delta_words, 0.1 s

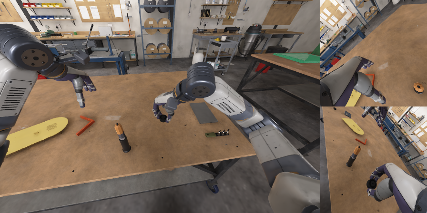R 13 321 313, -1 100 1, -77 -1 63, 25, tips 16 26 124, 24 66 125, 6 66 125, -10 43 56, -22 42 51. L -297 249 365, 0 100 -1, 14 -1 -99, 96, tips 15 12 123, 21 -106 124, 4 -106 125, -13 -107 122, -28 -104 102. Base. Head -8 40. Camera 588, 0 64 77, 100 0 0

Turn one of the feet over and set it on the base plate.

R up 20 tipaway 0 close 15t501514496i499493498m500493497r500500500l500500500 L right 0 B500500500 E500500
